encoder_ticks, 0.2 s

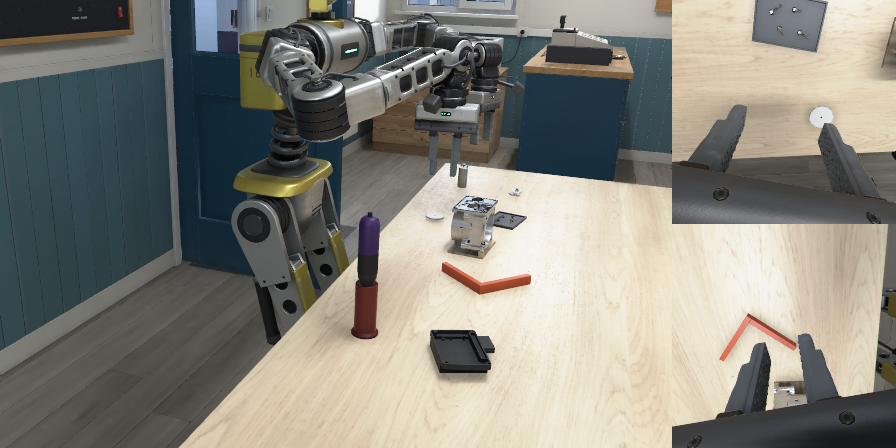R joints 70 56 -61 119 86 -106 -35, 381 -231 1018, 1 0 -100, -100 -8 -1, 26. L joints 102 74 -108 120 -91 82 29, 370 313 972, 2 -1 -100, -28 -96 1, 64. Torso joints 447. Base. Camera 616 -1488 1338, -31 89 -33, 94 34 3
2844,2689,1357,3404,3028,844,1647,26,3209,2892,823,3409,1018,2976,2377,64,447,0,0,2048

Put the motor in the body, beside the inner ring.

2844,2688,1357,3404,3028,844,1647,26,3194,2976,822,3393,994,2979,2278,69,447,0,0,2048
